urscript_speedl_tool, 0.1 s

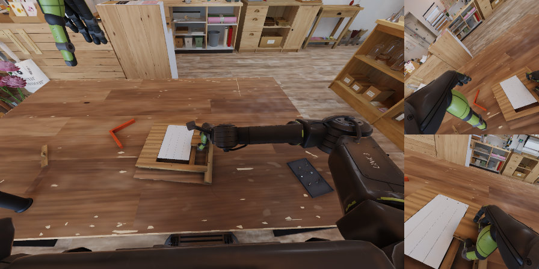R -11 479 363, -38 92 4, 9 -1 100, 28, tips 17 18 107, 16 78 108, 6 45 63, -10 42 56, -21 41 51. L -232 98 312, 0 100 0, 3 0 -100, 96, tips 15 12 123, 21 -106 124, 4 -106 125, -13 -107 122, -28 -104 102. Base. Head -2 50. Camera 534, 0 77 64, 100 0 0

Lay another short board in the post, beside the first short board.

speedl(in_tool([-0.011, -0.002, 0.020, 0.00, 0.00, 0.00]), a=5) # right
rq_move(220) # right
set_thumb([0.000, 0.000, 0.000]) # right
set_index([0.000, 0.000, 0.000]) # right
set_middle([0.000, 0.000, 0.000]) # right
set_ring([0.000, 0.000, 0.000]) # right
set_little([0.000, 0.000, 0.000]) # right
speedl(in_tool([0.000, 0.000, 0.000, 0.00, 0.00, 0.00]), a=5) # left
rq_move(0) # left
set_thumb([0.000, 0.000, 0.000]) # left
set_index([0.000, 0.000, 0.000]) # left
set_middle([0.000, 0.000, 0.000]) # left
set_ring([0.000, 0.000, 0.000]) # left
set_little([0.000, 0.000, 0.000]) # left
set_base([0.000, 0.000, 0.00])
set_head([0.00, 0.00])
